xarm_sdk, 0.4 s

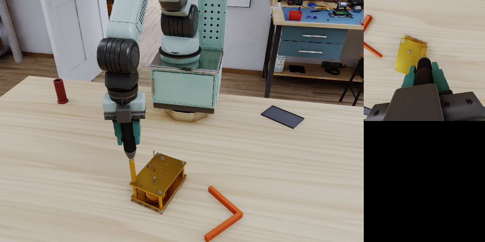R 525 -59 232, 0 0 -100, 25 -97 0, 33. Camera 1126 196 719, -81 -16 -56, -19 98 0
arm.set_servo_cartesian([525.2, -58.5, 232.0, -179.9, 0.2, 14.5])
arm.set_gripper_position(297)

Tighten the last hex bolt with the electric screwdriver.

arm.set_servo_cartesian([524.2, -58.8, 225.9, -179.8, 0.2, 14.5])
arm.set_gripper_position(0)
